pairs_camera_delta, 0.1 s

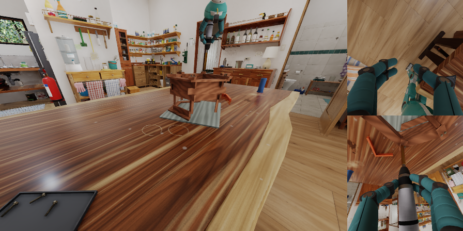R 175 -381 581, 1 47 88, -99 -9 6, 20, tips 0 -20 145, 12 17 147, -12 18 146. L -597 46 -231, 0 91 42, 21 -41 89, 33, tips 0 26 146, 12 -24 147, -12 -24 146. Base. Head -44 25. Camera 235, 0 -91 -42

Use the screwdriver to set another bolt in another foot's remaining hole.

R: position x=+0 y=+4 z=+2 grip=-15 thumb thumb_x=+0 thumb_y=+25 thumb_z=-12 index index_x=+0 index_y=-18 index_z=-7 middle middle_x=+0 middle_y=-23 middle_z=-10 | L: position x=+0 y=+0 z=-1 rotation rx=+0.1 ry=+0.0 rz=+0.0 grip=-1 thumb thumb_x=+0 thumb_y=+0 thumb_z=+0 index index_x=+0 index_y=+0 index_z=+0 middle middle_x=+0 middle_y=+0 middle_z=+0 | base forward=+0 left=+0 turn_left=+0.0
